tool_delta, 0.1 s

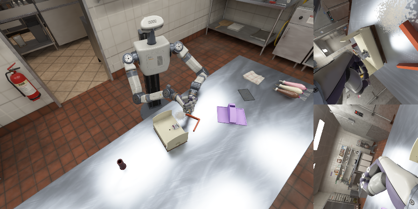R 208 746 668, 96 -25 -14, -9 20 -98, 0, tips 15 31 122, 20 38 121, 4 34 118, -10 39 74, -22 38 73. L 191 932 711, 19 36 -91, 96 -27 10, 0, tips 18 -38 106, 19 -51 108, 7 -43 70, -10 -41 62, -22 -39 57. Base. Camera 1075, -5 75 66, 100 7 0

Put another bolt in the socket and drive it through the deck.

R502499499500500500500t502516495i495488492m500499500r500501492l500502487 L500500500t500499499i500501499m500500500r500500500l500500500
